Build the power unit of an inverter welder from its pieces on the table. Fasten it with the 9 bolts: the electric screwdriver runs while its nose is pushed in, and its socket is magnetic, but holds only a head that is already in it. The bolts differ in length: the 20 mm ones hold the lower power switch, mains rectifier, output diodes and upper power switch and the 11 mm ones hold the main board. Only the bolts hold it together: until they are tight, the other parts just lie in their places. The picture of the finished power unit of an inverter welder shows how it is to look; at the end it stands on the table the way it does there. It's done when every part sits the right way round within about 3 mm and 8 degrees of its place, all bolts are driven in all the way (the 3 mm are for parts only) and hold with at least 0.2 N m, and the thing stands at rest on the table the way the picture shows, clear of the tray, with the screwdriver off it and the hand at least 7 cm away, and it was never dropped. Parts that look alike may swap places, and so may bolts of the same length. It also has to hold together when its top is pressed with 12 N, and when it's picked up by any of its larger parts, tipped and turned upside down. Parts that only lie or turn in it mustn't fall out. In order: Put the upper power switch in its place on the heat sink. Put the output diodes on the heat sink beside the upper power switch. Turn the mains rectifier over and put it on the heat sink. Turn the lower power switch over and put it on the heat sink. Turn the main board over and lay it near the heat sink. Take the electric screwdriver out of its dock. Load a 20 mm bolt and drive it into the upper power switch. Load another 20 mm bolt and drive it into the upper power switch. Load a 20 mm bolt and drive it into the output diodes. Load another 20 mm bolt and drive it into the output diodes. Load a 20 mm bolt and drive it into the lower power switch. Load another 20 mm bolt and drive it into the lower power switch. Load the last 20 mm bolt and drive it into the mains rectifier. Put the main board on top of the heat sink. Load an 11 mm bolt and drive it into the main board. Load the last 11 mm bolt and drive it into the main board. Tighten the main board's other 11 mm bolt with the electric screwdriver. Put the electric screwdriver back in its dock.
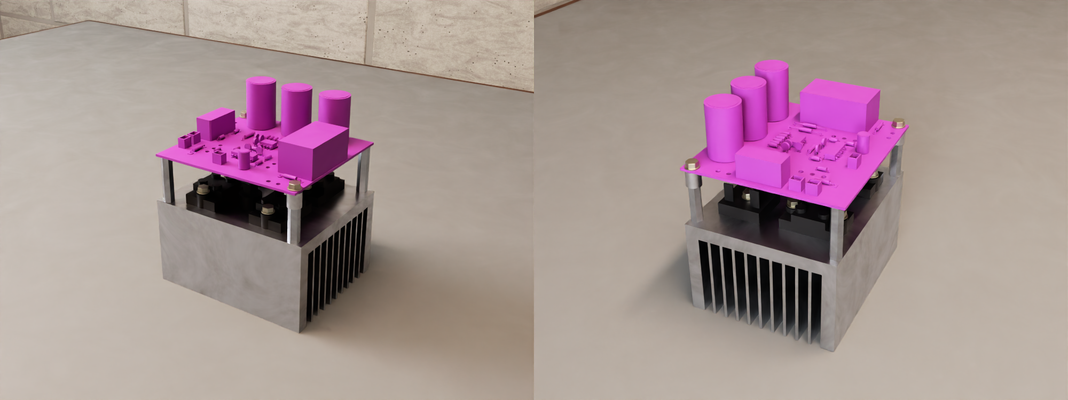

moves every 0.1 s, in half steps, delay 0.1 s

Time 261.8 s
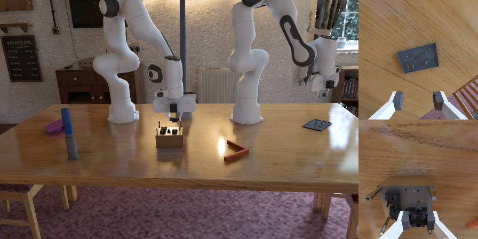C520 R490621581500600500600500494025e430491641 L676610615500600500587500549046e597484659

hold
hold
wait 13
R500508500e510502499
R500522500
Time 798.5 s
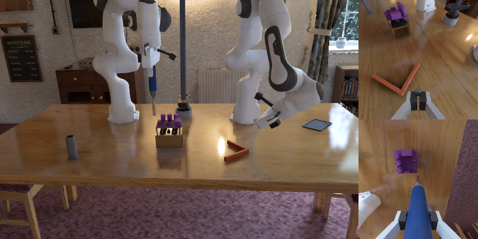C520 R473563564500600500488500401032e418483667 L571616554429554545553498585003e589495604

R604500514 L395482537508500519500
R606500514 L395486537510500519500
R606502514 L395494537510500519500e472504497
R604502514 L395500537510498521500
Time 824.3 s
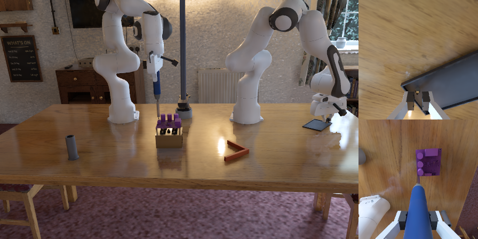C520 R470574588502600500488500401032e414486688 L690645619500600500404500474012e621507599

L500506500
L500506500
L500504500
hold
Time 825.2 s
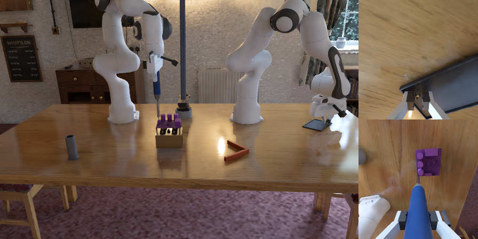C520 R470574588502600500488500401032e414486688 L690646619500600500403500474008e622508598

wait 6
L500498500
L500496500
L500492498
L493486495
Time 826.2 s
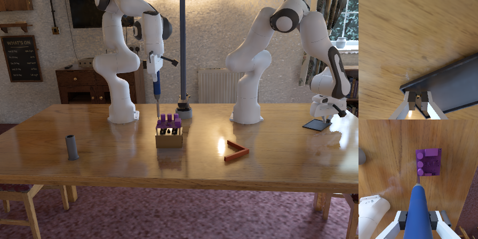C520 R470574588502600500488500401032e414486688 L690646619500600500403500474008e621507599

L489486493
L489496491
L491510495
L496512496
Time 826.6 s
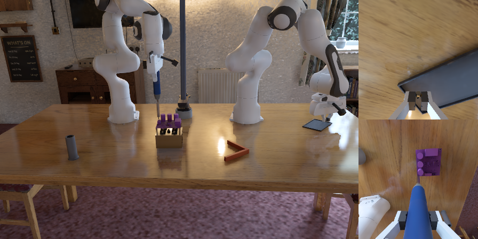C520 R470574588502600500488500401032e414486688 L688644618500600500403500474008e619506599

L498508500
L500506500
L500506500500500500514
L500502500500500500504
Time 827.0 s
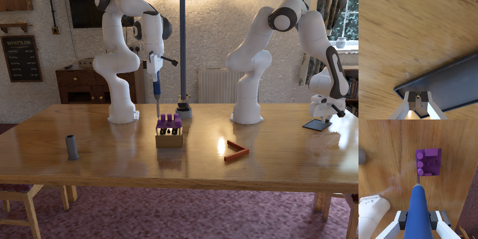C520 R470574588502600500488500401032e414486688 L688646618500600500403500474008e620507598

hold
L500496500
L500492500
L500484502500502500500
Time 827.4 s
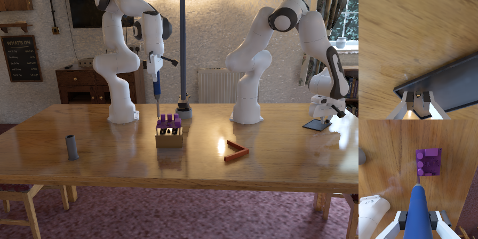C520 R470574588502600500488500401032e414486688 L688645618500600500403500474012e620506599

L500480504500504500500
L499480508500508500500
L497484514500512500496
L499488514500510500500
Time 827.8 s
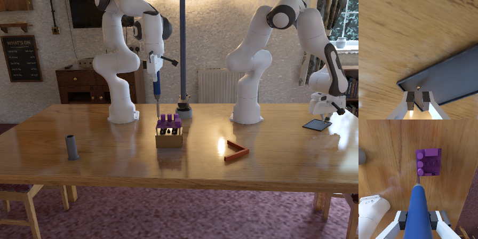C520 R470574588501600500488500401032e414486688 L688642619500600500402500478012e618503602

L501492508500506500500
L500496502
hold
hold
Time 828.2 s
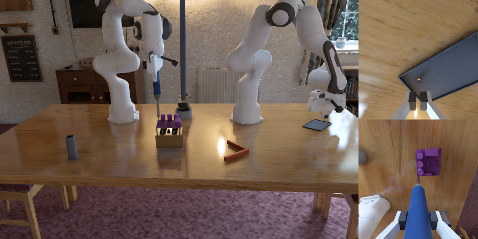C520 R470574588502600500488500401032e414486688 L688640621500600500402500482006e618502603

hold
L500500500
hold
hold
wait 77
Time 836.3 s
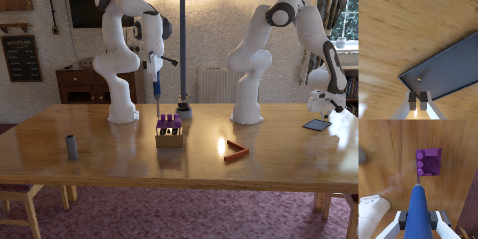C520 R470574588502600500488500401032e414486688 L688640621500600500402500482006e618502603

hold
hold
hold
hold
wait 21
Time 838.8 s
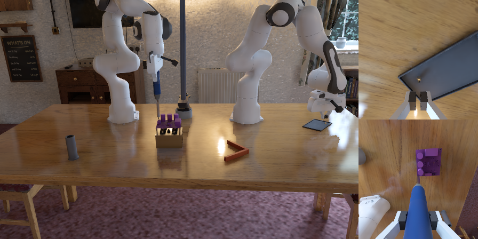C520 R470574588502600500488500401032e414486688 L688640621500600500402500482006e618502603

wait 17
R502502500 L498510502
R502506500 L496522504
R502508500 L496526504
R500506498 L498520500
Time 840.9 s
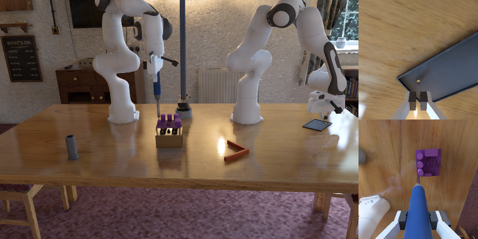C520 R470575588501600500488500401032e414485688 L687643621500600500402500482006e620504602

R500506498 L500514500
R500504500 L500510500
R500502500 L500508500
R500500500 L500506498
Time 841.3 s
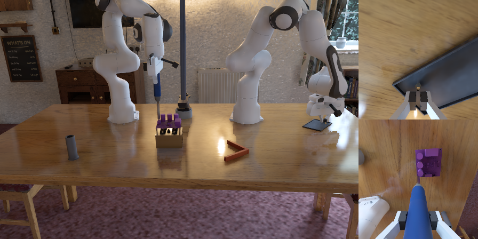C520 R470576588502600500488500401032e414485687 L687647621500600500402500482006e622506600

L502504498
L502504498
hold
hold
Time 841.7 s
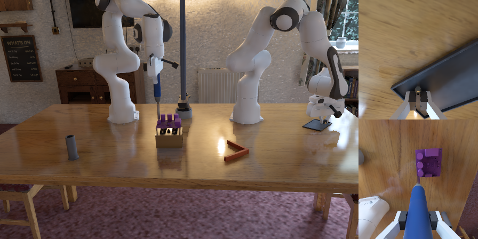C520 R470576588502600500488500401032e414485687 L687647621500600500402500482006e622507600

L500500498500500500494
hold
hold
hold
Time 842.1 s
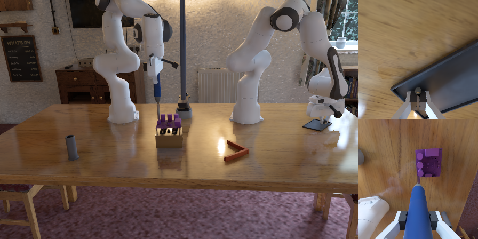C520 R470576588502600500488500401032e414485687 L687647621500600500402500482003e622507600

hold
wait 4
L500490500
L500476500
L502468500
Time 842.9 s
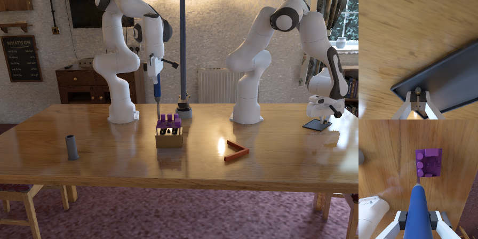C520 R470576588501600500488500401032e414485687 L687646621500600500402500482003e621505601

L500472500
L500484500
L500494500
hold
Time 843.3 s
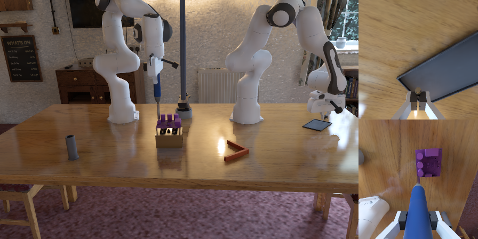C520 R470576588501600500488500401032e414485687 L687641621500600500402500482003e618502603

hold
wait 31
R500502500
hold
R500504500
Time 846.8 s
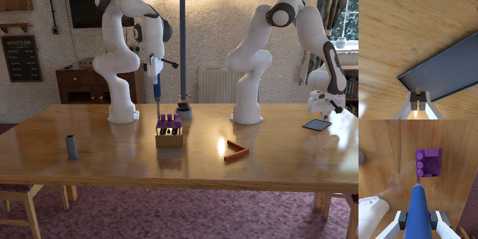C520 R470577588502600500488500401032e415485687 L687641621500600500402500482003e618502603

hold
hold
hold
hold
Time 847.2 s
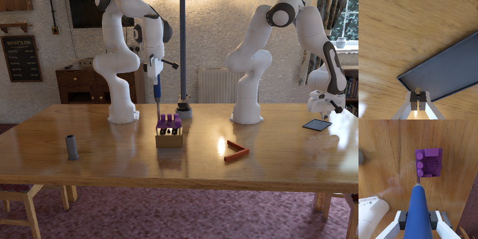C520 R470577588501600500488500401032e415485686 L687641621500600500402500482003e618502603

hold
R500500500
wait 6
R500502500
R500504500
R500508500
R500510500
hold
R500508500
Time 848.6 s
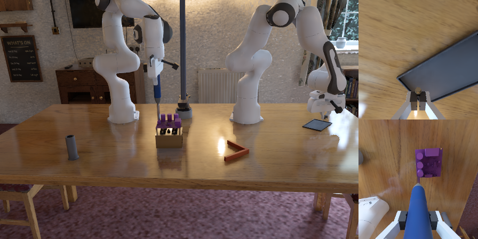C520 R470578588501600500488500401032e415485686 L687641621500600500402500482003e618502603

hold
hold
hold
hold
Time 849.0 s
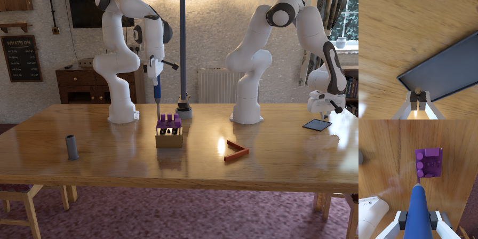C520 R470578588501600500488500401032e415485686 L687641621500600500402500482003e618502603

hold
hold
hold
hold
